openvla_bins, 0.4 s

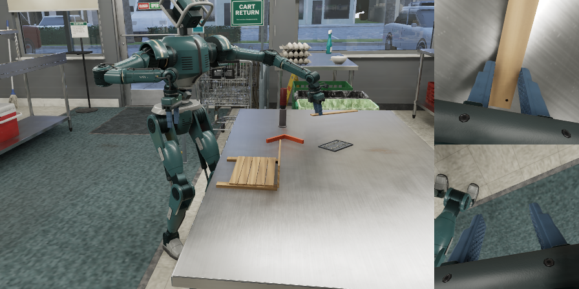R -192 -94 1745, 2 95 32, -32 31 -89, 56. L 583 -184 2286, 25 89 37, 29 29 -91, 30. Base. Camera 631, -2 -95 -32

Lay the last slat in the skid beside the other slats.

128 128 128 128 128 128 131 98 122 79 128 177 152 0 128 128 128
